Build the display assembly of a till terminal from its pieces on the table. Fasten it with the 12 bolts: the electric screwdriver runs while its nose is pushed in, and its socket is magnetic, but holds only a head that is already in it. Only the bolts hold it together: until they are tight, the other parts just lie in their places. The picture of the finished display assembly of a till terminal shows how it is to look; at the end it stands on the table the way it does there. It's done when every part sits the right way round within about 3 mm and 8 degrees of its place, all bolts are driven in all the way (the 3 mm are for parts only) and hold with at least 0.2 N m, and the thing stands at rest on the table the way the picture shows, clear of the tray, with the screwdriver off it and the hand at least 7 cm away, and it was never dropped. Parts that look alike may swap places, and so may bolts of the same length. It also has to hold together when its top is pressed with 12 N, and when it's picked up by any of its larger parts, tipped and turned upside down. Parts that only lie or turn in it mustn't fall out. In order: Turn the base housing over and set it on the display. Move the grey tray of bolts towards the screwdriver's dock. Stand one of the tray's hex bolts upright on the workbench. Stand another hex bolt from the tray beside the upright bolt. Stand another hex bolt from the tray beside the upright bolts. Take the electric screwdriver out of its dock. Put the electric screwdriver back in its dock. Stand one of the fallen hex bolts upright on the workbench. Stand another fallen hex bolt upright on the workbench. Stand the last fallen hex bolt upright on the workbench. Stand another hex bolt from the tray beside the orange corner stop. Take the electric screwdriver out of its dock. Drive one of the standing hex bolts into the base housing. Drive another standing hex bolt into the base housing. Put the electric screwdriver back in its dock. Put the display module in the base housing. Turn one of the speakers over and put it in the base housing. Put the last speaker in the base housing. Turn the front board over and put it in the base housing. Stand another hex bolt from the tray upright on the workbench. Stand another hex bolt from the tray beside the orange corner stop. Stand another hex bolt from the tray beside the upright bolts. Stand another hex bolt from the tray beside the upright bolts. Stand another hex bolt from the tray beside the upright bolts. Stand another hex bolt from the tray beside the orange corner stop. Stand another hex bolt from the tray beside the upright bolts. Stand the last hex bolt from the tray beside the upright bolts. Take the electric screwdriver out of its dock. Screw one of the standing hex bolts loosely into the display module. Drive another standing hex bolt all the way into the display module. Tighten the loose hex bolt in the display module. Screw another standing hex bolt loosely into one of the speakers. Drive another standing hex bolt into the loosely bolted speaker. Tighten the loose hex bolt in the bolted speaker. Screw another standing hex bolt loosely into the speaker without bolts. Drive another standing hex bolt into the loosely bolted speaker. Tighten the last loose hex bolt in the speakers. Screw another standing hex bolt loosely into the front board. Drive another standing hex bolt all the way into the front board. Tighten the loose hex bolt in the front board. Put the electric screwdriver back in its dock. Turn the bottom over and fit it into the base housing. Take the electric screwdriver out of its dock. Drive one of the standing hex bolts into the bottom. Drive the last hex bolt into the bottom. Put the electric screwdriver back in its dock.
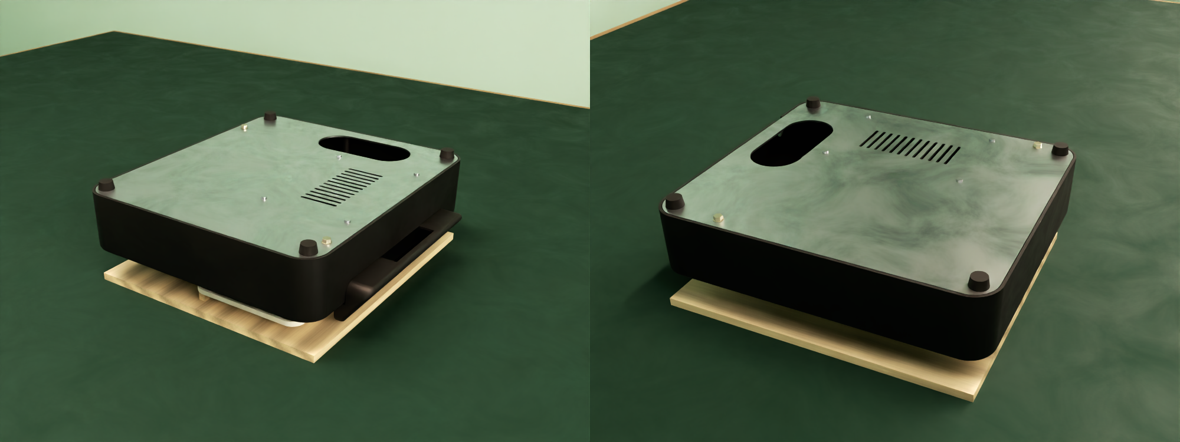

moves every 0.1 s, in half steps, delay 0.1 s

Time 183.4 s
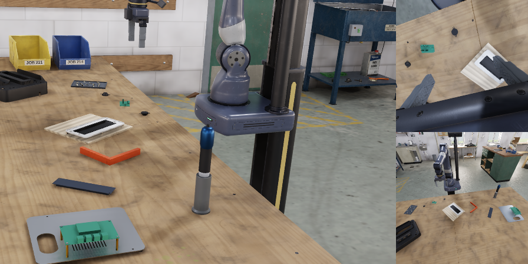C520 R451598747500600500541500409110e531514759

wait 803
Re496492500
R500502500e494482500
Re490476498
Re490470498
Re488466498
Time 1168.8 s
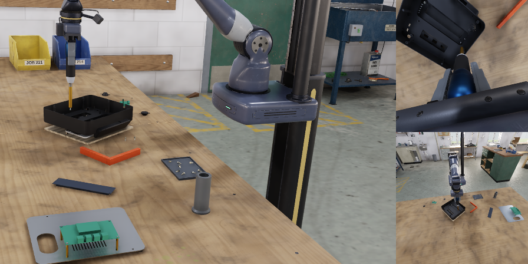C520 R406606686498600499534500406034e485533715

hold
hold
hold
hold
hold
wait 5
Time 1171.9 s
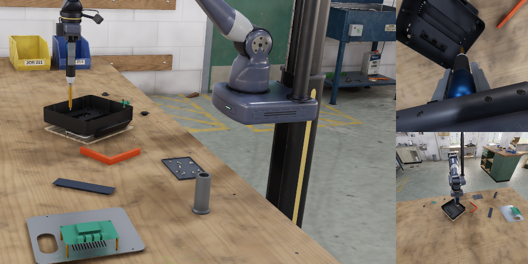C520 R406606686498600499534500406034e485533715

hold
hold
hold
hold
hold
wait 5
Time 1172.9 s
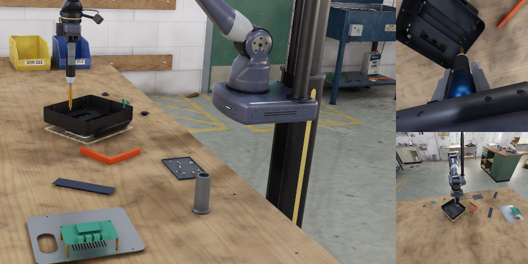C520 R406606686498600499534500406034e485533715

hold
hold
hold
hold
hold
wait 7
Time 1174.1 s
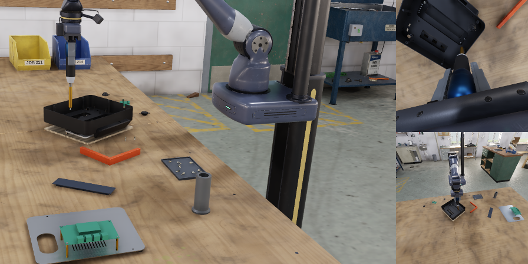C520 R406606686498600499534500406034e485533715

hold
hold
hold
hold
hold
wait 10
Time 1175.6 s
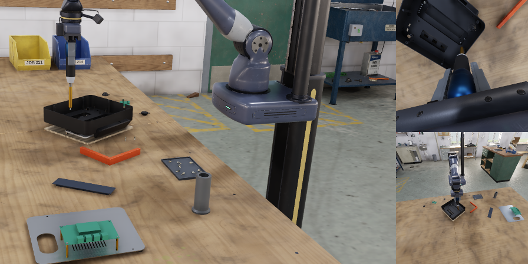C520 R406606686498600499534500406034e485533715

hold
hold
hold
R502500502
R502510502
R504524502
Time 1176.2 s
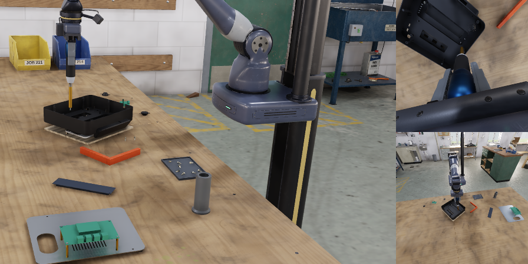C520 R406606686498600499534500406034e485533715

R502542504500498500500
R502552504
R502552506
R502542504
R502528502
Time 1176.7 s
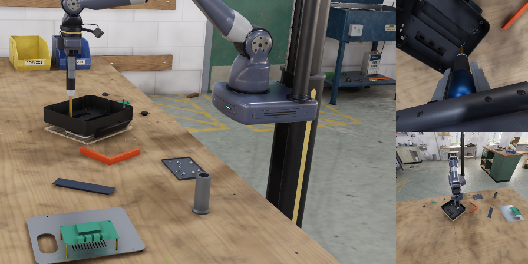C520 R406618687498600499535500406034e483535715

R500512500
hold
hold
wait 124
R504498502
hold
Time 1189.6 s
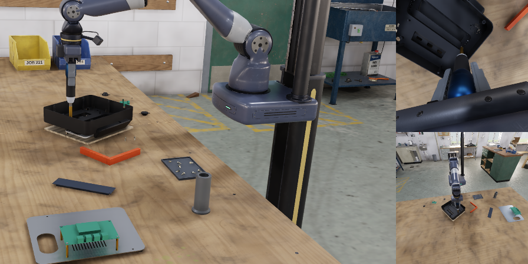C520 R406623687498600499535500406034e482537715

R502500502
hold
R502502500
R502502500
R504504500
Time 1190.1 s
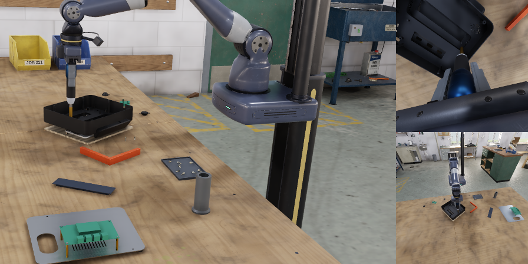C520 R406623687498600499535500406034e482537715

hold
hold
R502496502
hold
hold
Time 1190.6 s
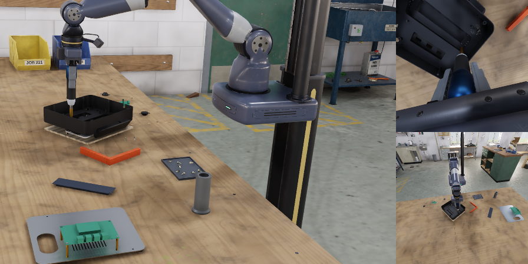C520 R406624687498600500535500406034e482537714

R502496500500500498500
hold
hold
hold
hold
R502496502
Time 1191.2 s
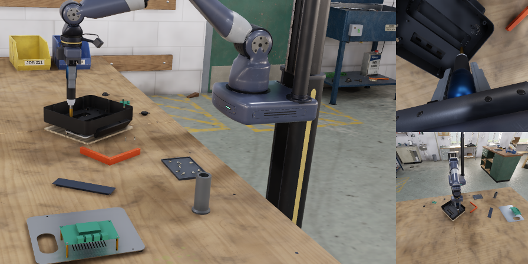C520 R406624687498600500535500406034e482537714

hold
hold
hold
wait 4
R502496504
R502498504
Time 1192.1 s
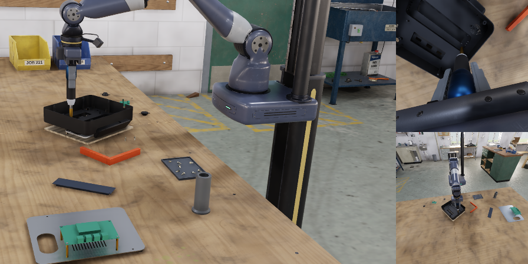C520 R406624687499600500535500406034e482538714

hold
R502500502
R500502502
R500502500
hold
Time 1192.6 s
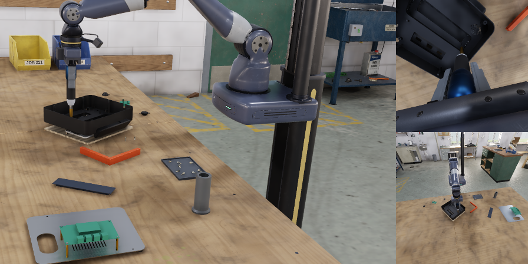C520 R406625687499600499535500406034e481538715

hold
hold
R502502502
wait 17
R502498500
R502494500
R502494500
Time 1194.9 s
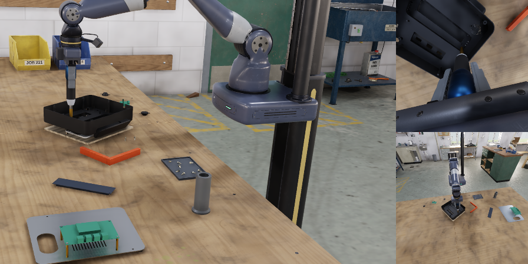C520 R406625687499600500535500406034e481538714

hold
R502496502
R502498502
R502500502
R504502502
hold
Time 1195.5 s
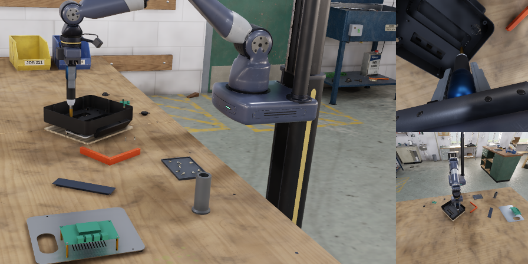C520 R406625687499600500535500406034e481538714

hold
R502502500
hold
hold
hold
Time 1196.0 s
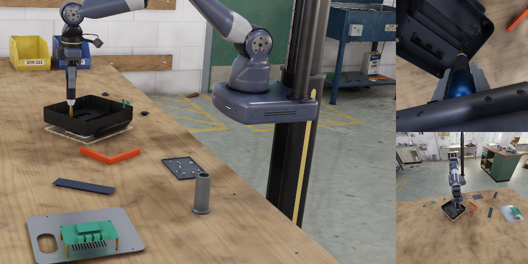C520 R406625687499600500535500406034e482538714

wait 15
R502500502
R502496502
R502494504
R502494502
hold
R502498500
R502502502
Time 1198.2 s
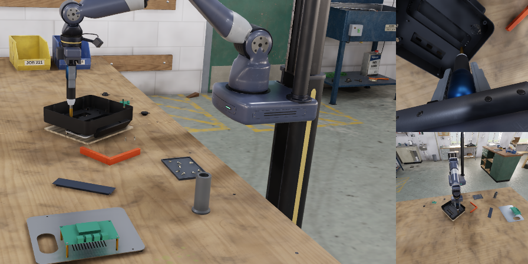C520 R406624687499600499535500406034e482538714

R502502502
R500504502
hold
hold
hold
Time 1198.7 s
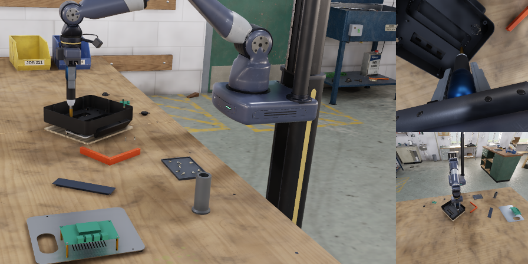C520 R406625687499600499535500406034e481538714

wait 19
R502502502
R502498502
R504494502
hold
hold
R502498502
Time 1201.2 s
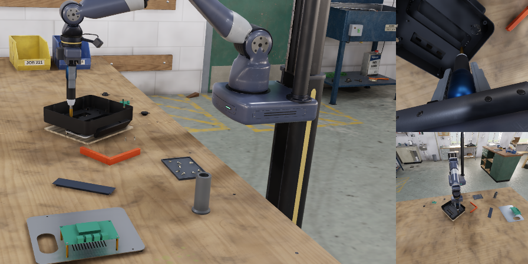C520 R406625687499600499535500406034e482538715

hold
R502500502
R502502502
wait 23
R502500502
R502494502
R502492502
R502494502
hold
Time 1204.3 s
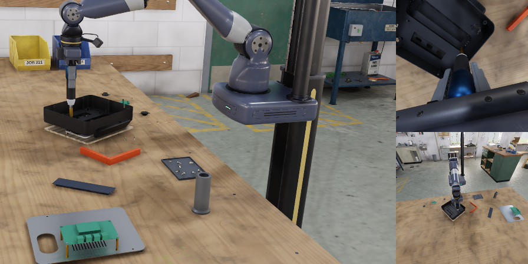C520 R406624687499600499535500406034e482538715

R502500500
R502500500
R502500502
R502502502
hold
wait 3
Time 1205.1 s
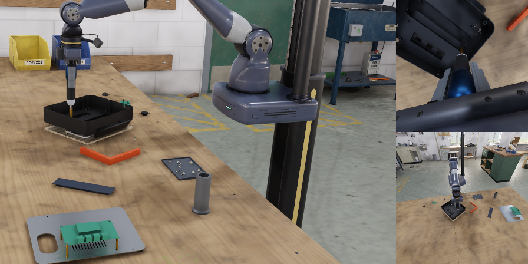C520 R406625687499600499535500406034e481538714

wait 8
R502502502
R502506502
R502510502
hold
R502506500
hold
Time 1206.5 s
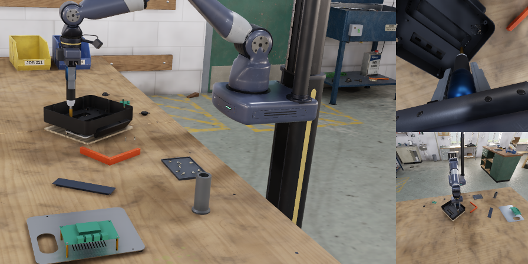C520 R406625687499600499535500406034e481538714

R504506502
R504506502
hold
hold
hold
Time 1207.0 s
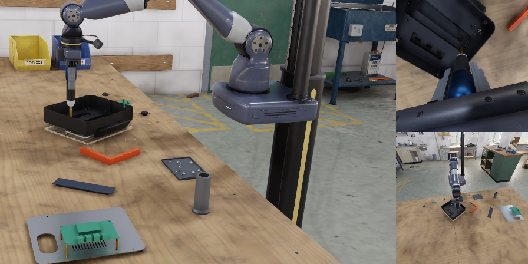C520 R406625687498600500535500406034e481538714

hold
hold
hold
hold
hold
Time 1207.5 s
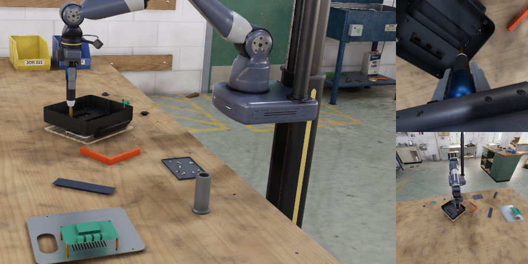C520 R406625687498600500535500406034e481538714

hold
hold
hold
hold
hold
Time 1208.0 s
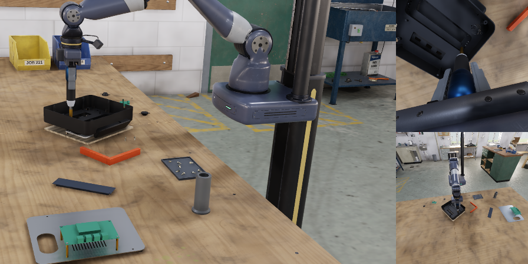C520 R406626687498600500535500406034e481538714

hold
hold
hold
hold
hold
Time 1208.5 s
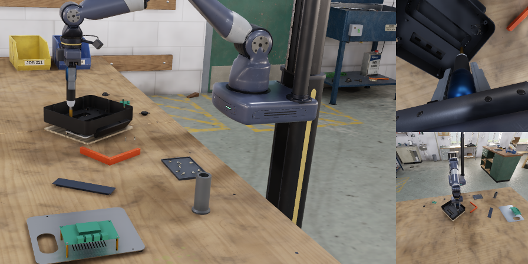C520 R406626687498600500535500406034e481538714

R504506500
hold
hold
hold
R502506502
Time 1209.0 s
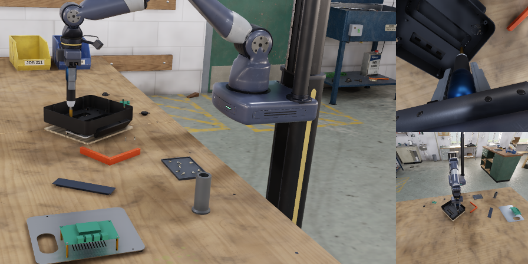C520 R406626687498600500535500406034e481538714

hold
R502506502
hold
hold
hold
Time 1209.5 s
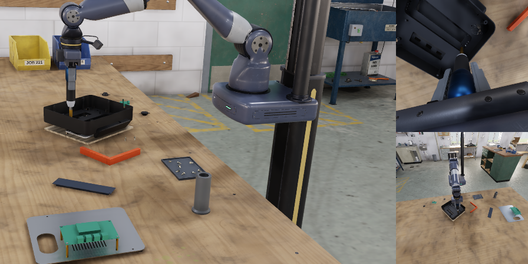C520 R406626687499600500535500406034e481539714

hold
R504506500
hold
R504506502
hold
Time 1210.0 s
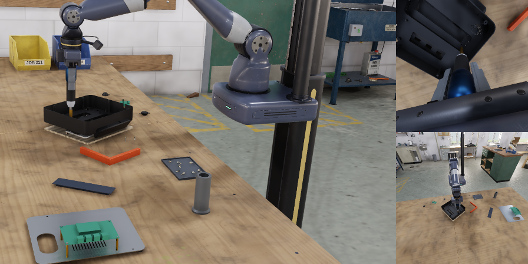C520 R406626687498600500535500406034e481539714

hold
hold
hold
hold
hold
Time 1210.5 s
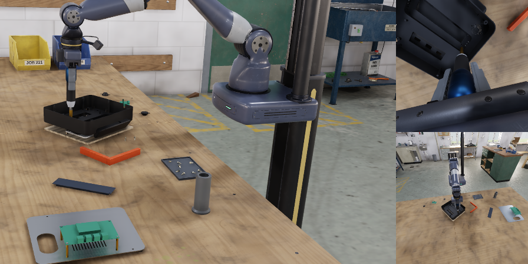C520 R406626687498600500535500406034e481538714

hold
hold
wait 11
R504504502
R506500504498500500500
R508498508494500504500
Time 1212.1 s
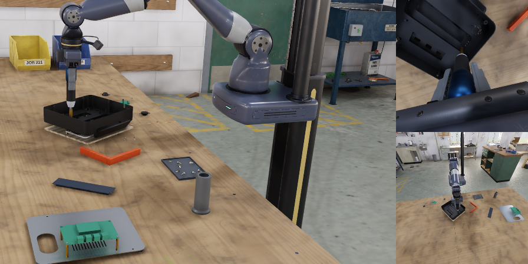C520 R406626687498600499535500406034e481538714

R512500514490500506500
R516500520486500510500
R519502526482500514500
R521502529480500514500
R521504529480500514500
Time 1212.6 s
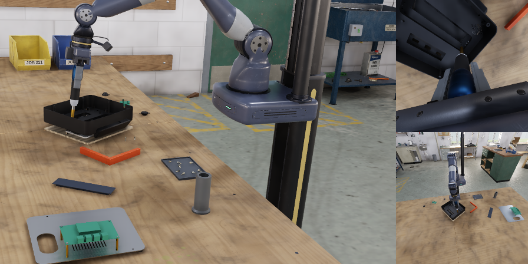C520 R409626692488598485536491407034e487529720

R521506527482500514500
R519506524482500512500
R518506518486500510500
R516506514488500508500
R512502512492500506500
